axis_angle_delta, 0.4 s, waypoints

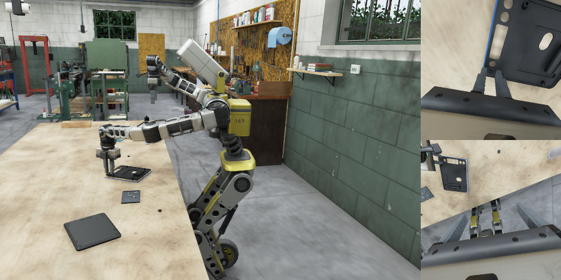R 377 -144 1118, 0 0 -100, 0 -100 0, 110. L 580 89 793, 1 0 -100, -94 34 -1, 20. Base. Camera 171 1607 1395, -6 -96 -28, -100 6 2

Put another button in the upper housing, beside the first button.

left position: 0.0 0.0 0.0; rotation: -0.02 1.00 0.10 0.1; gripper: 0.0
base: 0.0 0.0 0.0
